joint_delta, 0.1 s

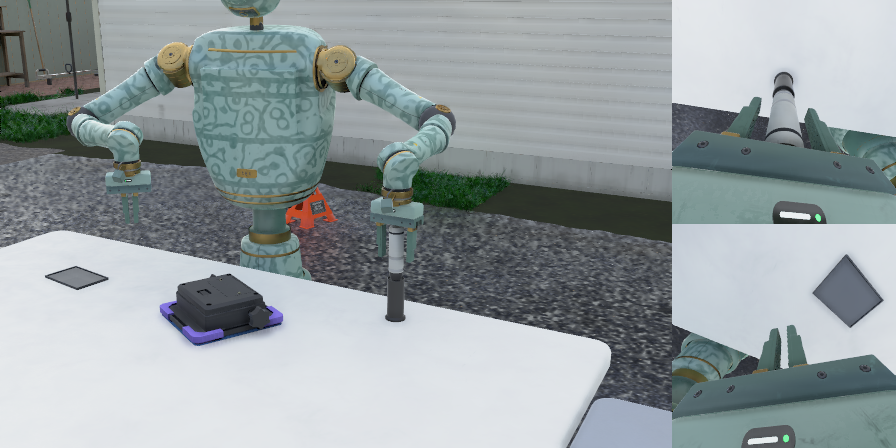R joints 43 53 -61 121 95 -113 67, 353 -239 162, 0 0 -100, 50 -86 0, 11. L joints 31 65 -35 88 99 -100 28, 422 486 159, 2 0 -100, -26 -97 0, 62. Torso joints 407. Base. Camera 2069 875 742, -91 -29 -29, -30 95 -1

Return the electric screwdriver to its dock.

L517519500524532470525500
